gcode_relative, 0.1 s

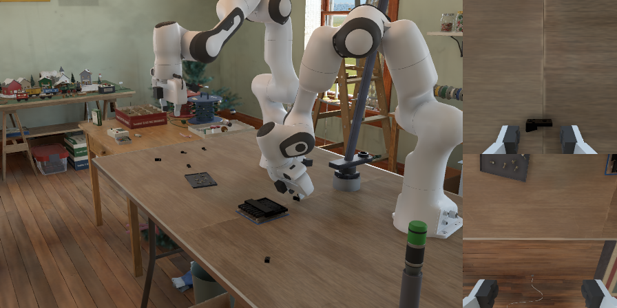R 585 -258 325, 0 0 -100, 0 100 0, 80. L 243 -4 32, -47 -1 -88, -1 100 0, 38. Camera 1202 1146 635, -50 -82 -30, -85 52 -2

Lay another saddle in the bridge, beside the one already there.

T2 G91 G1 X0.0 Y0.0 Z-1.0
